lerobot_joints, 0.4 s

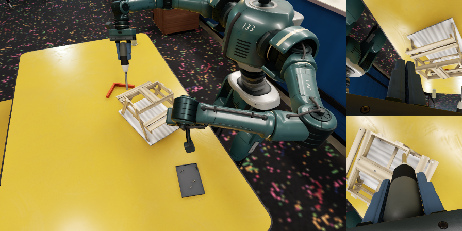R joints 84 58 -77 89 105 -77 -24, 527 -255 325, 15 44 -88, 82 -55 -13, 36. L joints 89 59 -85 91 125 -92 93, 431 241 329, -29 -50 -81, 86 -50 0, 2. Torso joints 466. Base. Camera 667 712 885, -26 -66 -70, -93 37 0
{"right_j1.pos": 84.0, "right_j2.pos": 58.0, "right_j3.pos": -76.7, "right_j4.pos": 89.4, "right_j5.pos": 104.7, "right_j6.pos": -77.0, "right_j7.pos": -24.2, "right_grip.pos": 32, "left_j1.pos": 88.9, "left_j2.pos": 59.1, "left_j3.pos": -85.5, "left_j4.pos": 90.7, "left_j5.pos": 125.2, "left_j6.pos": -92.3, "left_j7.pos": 93.0, "left_grip.pos": 2, "t1.pos": 466.4, "forward.pos": 0.0, "left.pos": 0.0, "turn_left.pos": 0.0}

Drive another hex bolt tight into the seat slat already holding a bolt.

{"right_j1.pos": 86.9, "right_j2.pos": 61.1, "right_j3.pos": -74.3, "right_j4.pos": 106.7, "right_j5.pos": 104.3, "right_j6.pos": -71.9, "right_j7.pos": 10.7, "right_grip.pos": 0, "left_j1.pos": 88.8, "left_j2.pos": 58.7, "left_j3.pos": -85.5, "left_j4.pos": 91.1, "left_j5.pos": 125.1, "left_j6.pos": -91.8, "left_j7.pos": 93.6, "left_grip.pos": 0, "t1.pos": 466.5, "forward.pos": 0.0, "left.pos": -0.1, "turn_left.pos": 0.0}
